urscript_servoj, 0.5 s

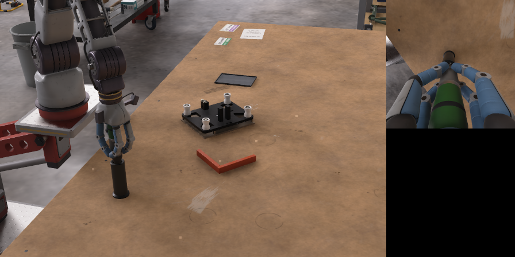R joints 41 20 124 0 36 -18, 621 -286 146, 0 0 -100, 92 -38 0, 4, tips 21 -10 144, 18 9 145, -18 3 145, -18 -7 146. Torso joints 375. Base. Camera 1272 -1524 928, -29 84 -46, 95 31 -4
servoj([0.7190, 0.3507, 2.1708, -0.0050, 0.6225, -0.3200])
rq_move(248)
set_thumb([0.021, -0.010, 0.144])
set_index([0.018, 0.009, 0.145])
set_middle([-0.018, 0.003, 0.145])
set_ring([-0.018, -0.007, 0.146])
set_torso([0.375])
set_base([0.000, 0.000, 0.0000])

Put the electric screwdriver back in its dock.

servoj([0.7163, 0.3729, 2.1824, -0.0007, 0.5873, -0.3200])
rq_move(255)
set_thumb([0.019, 0.011, 0.132])
set_index([0.018, -0.023, 0.124])
set_middle([-0.018, -0.028, 0.122])
set_ring([-0.018, 0.026, 0.123])
set_base([0.000, 0.000, 0.0001])
